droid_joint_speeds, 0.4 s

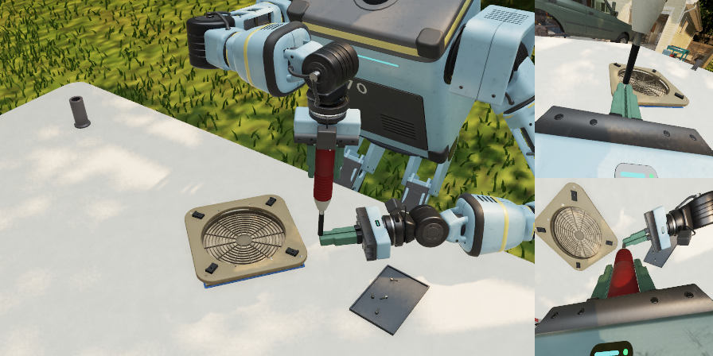R joints 128 -1 -83 84 98 -98 56, 448 82 248, 0 -1 -100, -50 86 -1, 36. L joints 32 47 -42 124 -162 6 18, 442 90 75, 64 -77 -9, -77 -64 0, 2. Torso joints 384. Base. Camera 1142 477 837, -63 -48 -61, -59 81 -2

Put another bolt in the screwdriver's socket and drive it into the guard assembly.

[-0.07, 0.00, 0.06, 0.02, -0.08, -0.06, -1.27, 0.77, 0.00, 0.00, 0.00, -0.01, 0.00, -0.01, 0.00, 1.00, 0.004, 0.000, 0.000, 0.000]
